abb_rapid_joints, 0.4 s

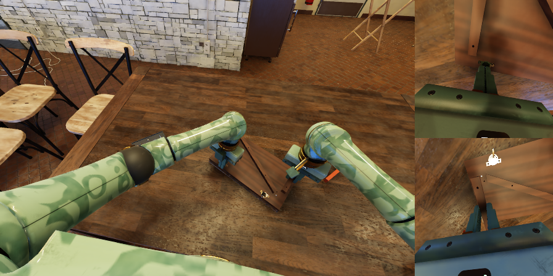R joints 35 38 -43 105 91 -125 120, 420 -231 855, -1 0 -100, 52 85 0, 13. L joints 52 -1 -63 63 81 -117 -119, 457 8 806, -10 7 -99, -52 -85 -1, 1. Torso joints 367. Base. Camera 129 12 1396, 60 10 -79, 16 -99 0
T_ROB_R: MoveAbsJ [35.1,37.8,-43.5,105.4,91.2,-124.6,119.5], vmax, fine, tool0;
T_ROB_R: g_MoveTo 13.4;
T_ROB_L: MoveAbsJ [51.8,-0.6,-63.1,62.6,81.0,-116.9,-119.2], vmax, fine, tool0;
T_ROB_L: g_MoveTo 0.8;
Set_torso [367.4];
Set_base [0.0,0.0,0.0];

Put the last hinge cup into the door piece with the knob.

T_ROB_R: g_MoveTo 0.0;
T_ROB_L: MoveAbsJ [49.2,3.0,-63.8,70.0,76.2,-112.1,-119.3], vmax, fine, tool0;
T_ROB_L: g_MoveTo 0.0;
